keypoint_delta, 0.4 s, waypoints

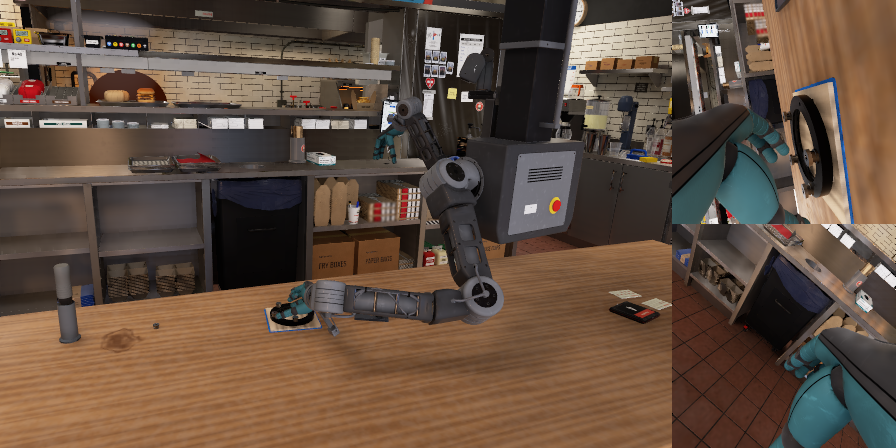R 197 250 1878, 0 100 0, -53 0 85, 96, tips 15 -12 123, 21 106 124, 4 106 125, -13 107 122. L -112 570 1199, -80 51 31, -33 5 -94, 68, tips 15 -7 124, 24 -90 126, 6 -90 125, -10 -41 66. Base. Camera 623, 1 27 96, 100 -3 0

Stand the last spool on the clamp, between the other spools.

R500500500 L454483510526522499477513436t500482500i500519500m500520500r500500500 B500500500
